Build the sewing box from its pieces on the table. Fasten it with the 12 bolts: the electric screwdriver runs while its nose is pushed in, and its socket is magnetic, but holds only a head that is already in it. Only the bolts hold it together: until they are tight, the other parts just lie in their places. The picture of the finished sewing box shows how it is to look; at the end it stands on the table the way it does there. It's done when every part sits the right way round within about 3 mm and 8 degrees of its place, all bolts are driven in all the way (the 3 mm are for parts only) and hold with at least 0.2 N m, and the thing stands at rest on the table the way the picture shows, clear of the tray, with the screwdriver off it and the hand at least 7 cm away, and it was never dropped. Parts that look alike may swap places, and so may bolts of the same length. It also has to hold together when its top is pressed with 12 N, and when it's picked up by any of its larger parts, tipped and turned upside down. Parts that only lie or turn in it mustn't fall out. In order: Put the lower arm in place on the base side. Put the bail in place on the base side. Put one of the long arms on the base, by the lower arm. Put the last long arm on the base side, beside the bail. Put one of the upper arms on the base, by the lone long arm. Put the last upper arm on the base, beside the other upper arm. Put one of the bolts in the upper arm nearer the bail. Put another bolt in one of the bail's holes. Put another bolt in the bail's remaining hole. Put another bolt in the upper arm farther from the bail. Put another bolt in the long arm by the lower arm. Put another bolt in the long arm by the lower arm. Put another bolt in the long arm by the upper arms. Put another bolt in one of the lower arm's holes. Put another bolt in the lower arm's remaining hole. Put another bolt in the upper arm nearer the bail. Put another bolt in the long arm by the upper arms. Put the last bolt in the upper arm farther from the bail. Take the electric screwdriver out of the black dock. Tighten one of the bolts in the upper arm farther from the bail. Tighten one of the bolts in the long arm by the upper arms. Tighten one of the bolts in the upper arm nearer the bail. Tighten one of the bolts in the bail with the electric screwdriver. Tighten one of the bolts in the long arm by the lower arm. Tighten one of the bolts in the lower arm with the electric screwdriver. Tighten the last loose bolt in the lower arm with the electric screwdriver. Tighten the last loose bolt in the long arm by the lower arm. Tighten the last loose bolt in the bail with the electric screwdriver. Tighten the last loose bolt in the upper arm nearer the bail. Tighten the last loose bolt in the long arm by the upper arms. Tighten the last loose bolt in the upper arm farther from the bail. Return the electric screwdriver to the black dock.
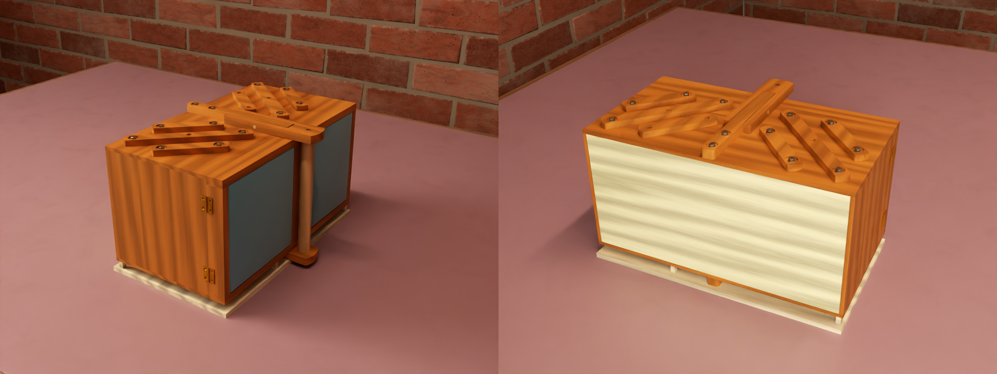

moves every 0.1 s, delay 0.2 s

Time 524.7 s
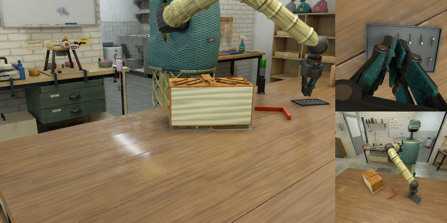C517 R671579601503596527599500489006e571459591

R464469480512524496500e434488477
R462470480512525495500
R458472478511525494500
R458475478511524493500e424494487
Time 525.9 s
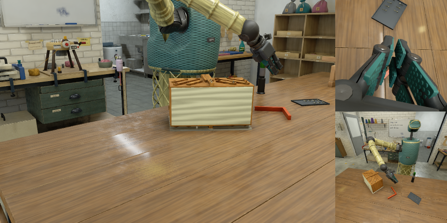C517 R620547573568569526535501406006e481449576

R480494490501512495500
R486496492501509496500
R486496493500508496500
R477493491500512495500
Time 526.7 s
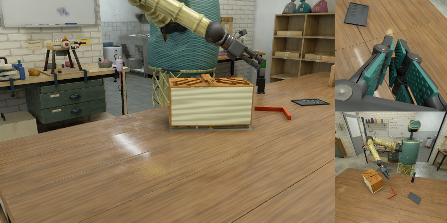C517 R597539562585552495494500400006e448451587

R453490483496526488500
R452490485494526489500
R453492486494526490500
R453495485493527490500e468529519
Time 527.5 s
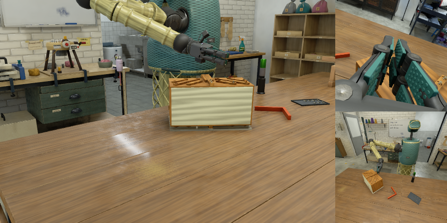C517 R557533549568520429427501431006e412467607

R457503488489526495500e510504488
R462504489490523496500
R469506491491519497500
R480511495494513498500
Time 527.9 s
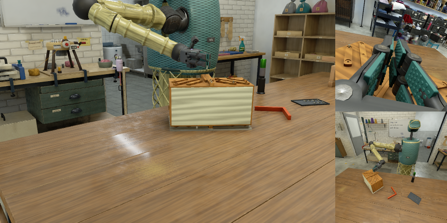C517 R538534543538502408407501462006e409479608

R491513498497506499500
R499510499
R501506500
R501503500
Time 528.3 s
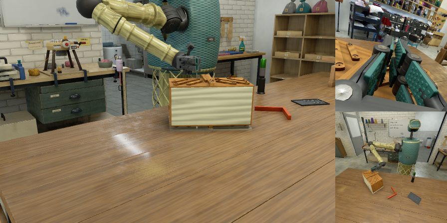C517 R530539541523495403403501477006e415478602

hold
hold
hold
hold
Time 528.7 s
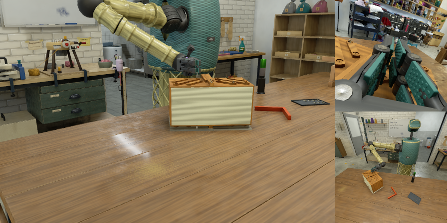C517 R531541541523495403403501477006e417477600

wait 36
R501501501
R501503501
R501503501
R500503501
hold
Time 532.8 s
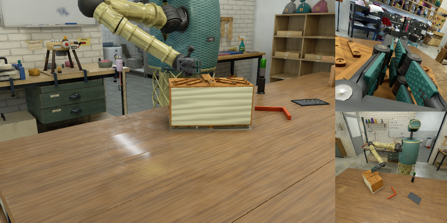C517 R531541541523495403403501477006e417477600

R500502501
hold
R500501501
R500501501
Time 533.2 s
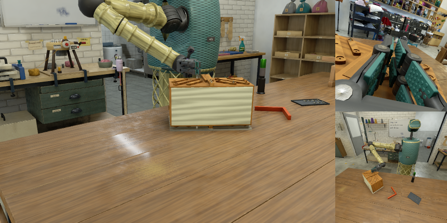C517 R531542541523495403403501477006e418477599

R501502501
R501502500
R500500500
hold
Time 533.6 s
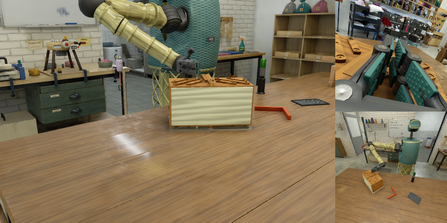C517 R531543542523495403403501477006e419477599

hold
hold
hold
hold
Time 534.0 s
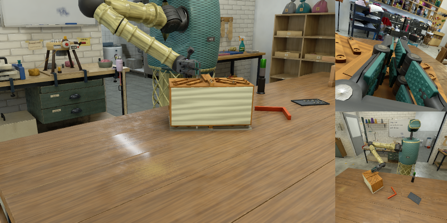C517 R531543542523495403403501476006e418477599

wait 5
R501500500
R501501500
R502501500
hold
R501501501
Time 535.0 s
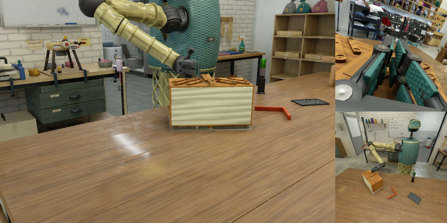C517 R531543542523495403403501477006e418477599

R500501501500500500500
hold
hold
R500500500
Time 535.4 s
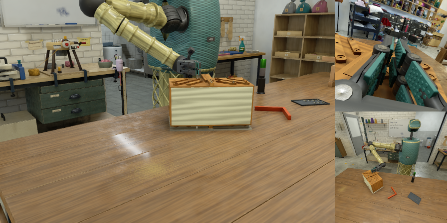C517 R531543542523494403403501477006e419477598

hold
hold
hold
R501500501
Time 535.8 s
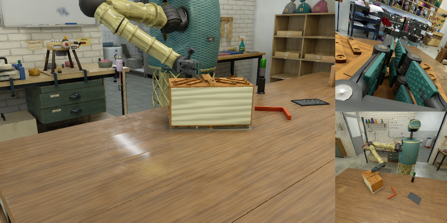C517 R531543541523495403403501477006e419477599

hold
hold
hold
hold
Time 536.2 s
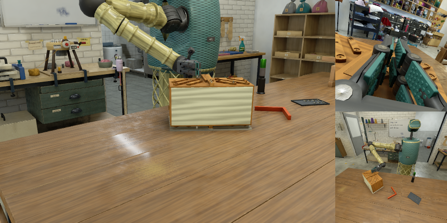C517 R531543541523495403403501477006e419477598

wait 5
R501500501
R501501501
hold
R500502501
R499504501
R499505501
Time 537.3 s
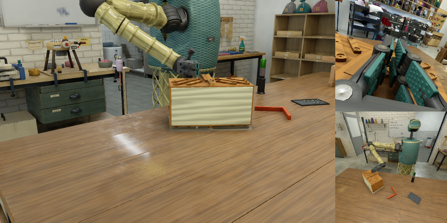C517 R531543541523495403403501477006e420477598

hold
hold
hold
hold
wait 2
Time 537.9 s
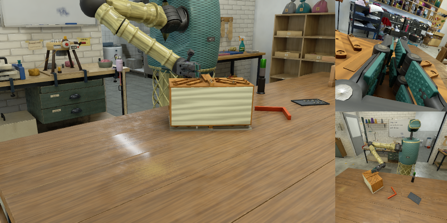C517 R531545541523495403403501477006e420477598

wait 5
R500499501500501500514
R500499501500501500507
hold
R500499501
R500498501
R503489501
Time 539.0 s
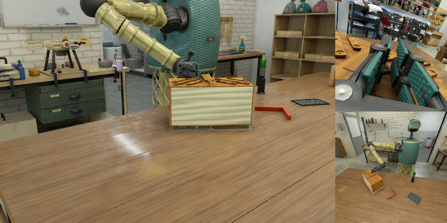C517 R530545542522495403403501477013e420477597

R506480502502500501500
R519483507506500502500
R533493514509500502503
R544502518512500503500
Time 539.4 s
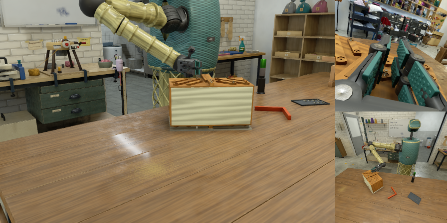C517 R532541542523496403403501477013e418477599

R547505520514501504500e558468468
R547504522515501504500
R547504521515500503504
R547507519515500503500
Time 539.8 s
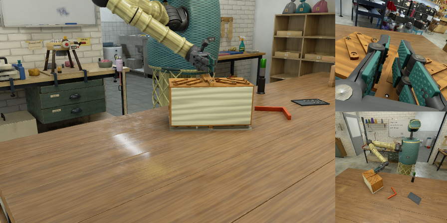C517 R548540549522513403402501478016e437465588

R546509518514501503500
R545510518514501503500e554483486
R545510519515500503500
R545508519515500503500
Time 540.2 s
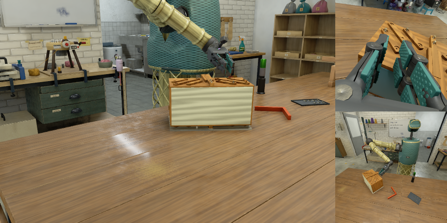C517 R567543557520534408402501479020e461456579

R546508519515500503500
R546509519514500503500
R544510519513500503500
R536509515511500502500
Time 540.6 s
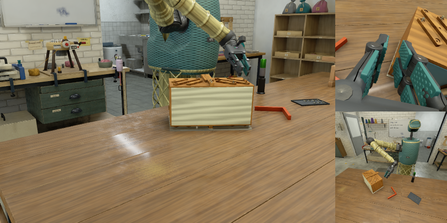C517 R587547565517554417402501480020e483451575

R526506510509500501500
R519504507507500501500
R517504505506500501500
R524507508507500501500
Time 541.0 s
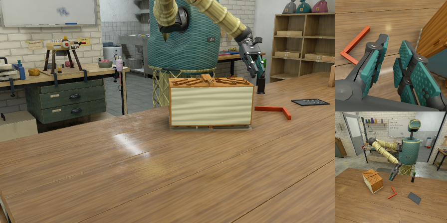C517 R603551571514567427402500481020e499450574

R533510513510500502500
R541512516512500502500
R545514518514500502500
R544515519514500502500
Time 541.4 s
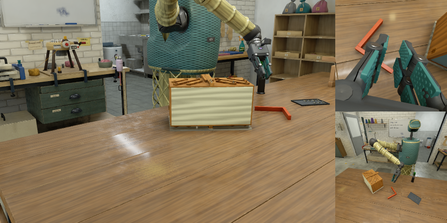C517 R613554575512575435402500482020e509451573

R543515518514500502500
R545517518514500502500
R546520518514500502500
R546522518514500502500
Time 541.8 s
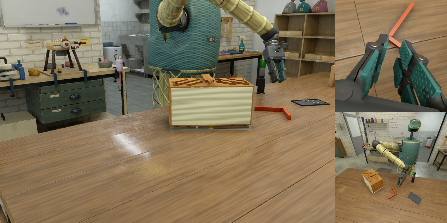C517 R632561583509587452402500482020e526456574

R544521518514501502500
R542519519513501502500e534530504
R542518520513500502500
R541519519513500501500
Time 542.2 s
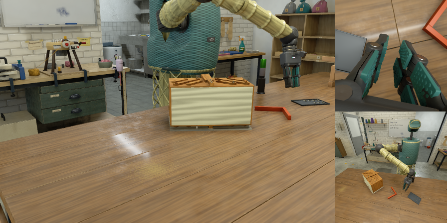C517 R651570591504596471401500484020e544466576

R541519517513501501500
R535519513511501501500
R528520509508500501500
R516520504504500500500
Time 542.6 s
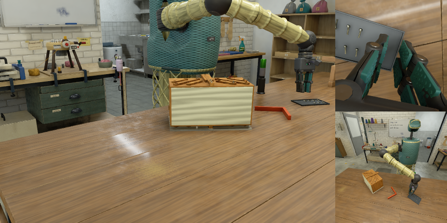C517 R669577599501600490401500485020e559479579

R506517501502500499500
R500512499
R498507500
R499503501
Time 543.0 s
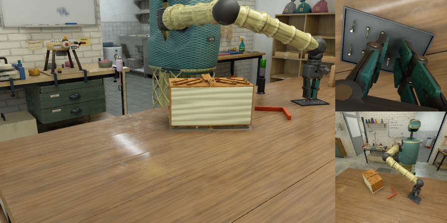C517 R678586601500600499401500485020e566488582

hold
hold
hold
hold
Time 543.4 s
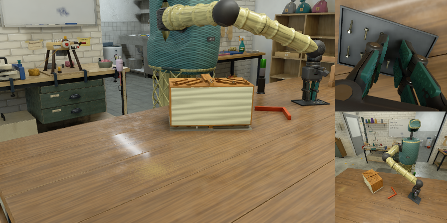C517 R677588602501600499401500485020e566489582

R500500500
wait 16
R500500500500500500491
R500502500
R500504500
R500505501
R500505501
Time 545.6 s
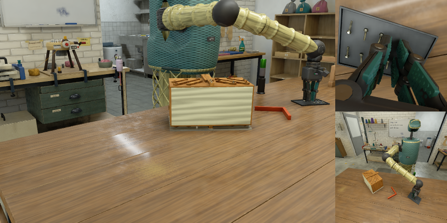C517 R677588601501600499401500485011e566489582

R500504501
R499504500
R499504500
R499503500
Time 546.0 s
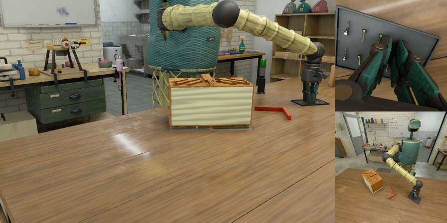C517 R677590602500600499401500485011e566490582

hold
hold
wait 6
R500502501500500500494
R500502501500500500494
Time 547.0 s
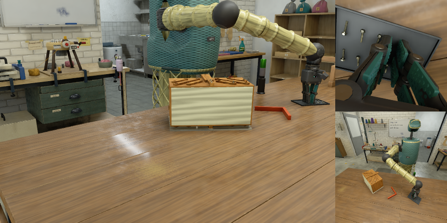C517 R677591601501600499401500485011e566491582

R500502500499500500495
hold
hold
hold
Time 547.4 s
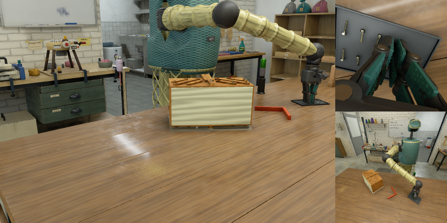C517 R677591602501600499401500485006e566491582

R500502500500500500500
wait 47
R499496500
R498485499499500500500
R492475494497500500500
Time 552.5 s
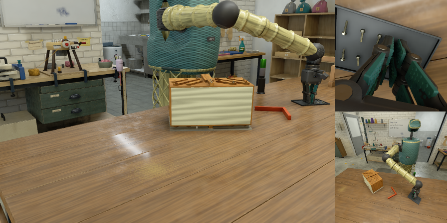C517 R677591602501600499401500485006e566491582

R480472488495501499500
R467474482493502499500e468475487
R460475479491502498500
R458475479490502498500
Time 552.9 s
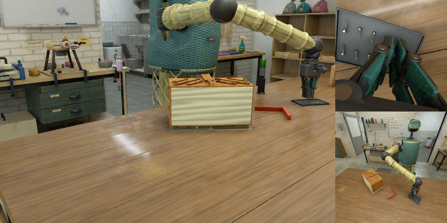C517 R673583599501600495401500485006e561483580

R459474479490502499500
R459476479491502499500
R457477478490502499500
R455477478490502500500e459477494
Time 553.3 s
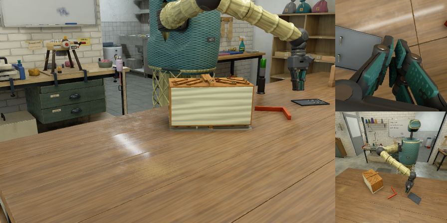C517 R655572590504598481401502488006e545471575

R455476479490502500500
R456476478490503499500
R457477476490503499500
R458479475489503500500
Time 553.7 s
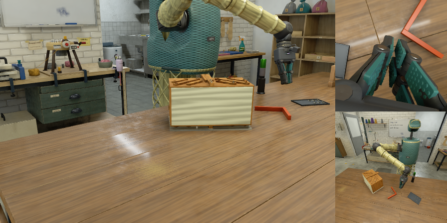C517 R636562581505594466400502490006e526460572

R458481476489502500500e460488502
R458483478489502500500
R456484479489503500500
R456485480490503499500
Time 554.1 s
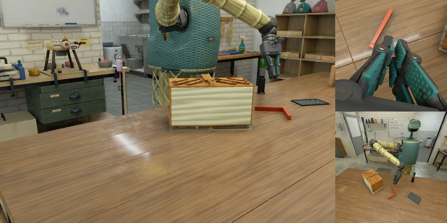C517 R618553570506588452400503494006e508453572

R457486481490503500500
R464487484491502500500
R475490488494502500500
R480493490495502501500
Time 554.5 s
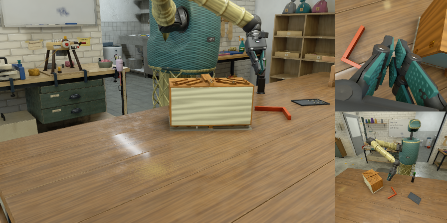C517 R599546562505579439400504497006e489450574

R478493489494502501500
R471491484493502500500
R463489479491502499500
R458488476490502499500e456509509
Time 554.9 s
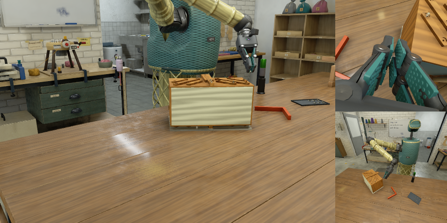C517 R589542556504573432400504499006e479449576

R455490475489503500500
R454491476489503500500
R454492477488503500500
R454492477488503500500
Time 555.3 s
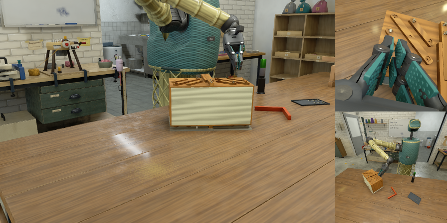C517 R571538547502563423400505501006e461452580

R454493477489503501500
R455495477489504501500
R455496477488504500500
R456497478488503500500
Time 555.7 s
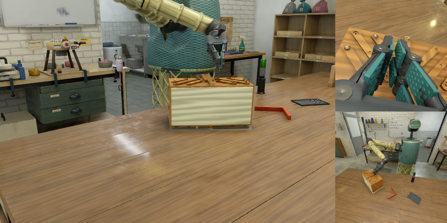C517 R551535536499550413400506504006e441460587

R455497478488503500500
R454497479489503501500
R454498480489503501500
R457500482489503501500
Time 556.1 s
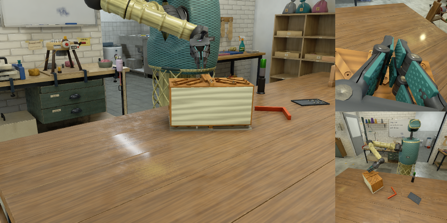C517 R532533526495535406401507508006e423471596

R463506484490503500500
R474510487493502500500
R487515493496501501500
R496514498
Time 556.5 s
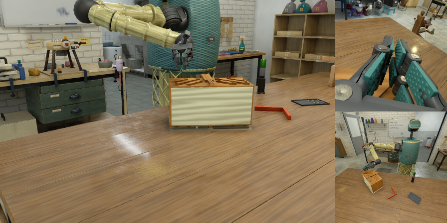C517 R514534518491521403401508511006e409485607

R500510500499500500500
R500505501
hold
R501500501
